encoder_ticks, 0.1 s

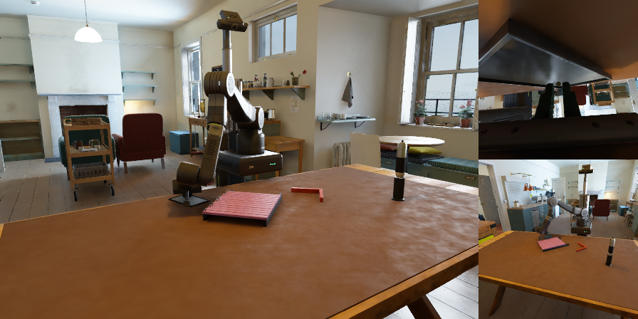R joints 50 76 71 -24 85 -16, 216 -424 20, -76 28 -58, -35 -94 0, 12. Torso joints 490. Base. Camera 1463 -921 415, -84 51 -19, 52 85 -1
2619,2909,2856,1777,3010,1866,12,490,0,0,2048

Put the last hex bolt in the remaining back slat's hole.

2620,2912,2855,1777,3009,1866,12,490,0,0,2048
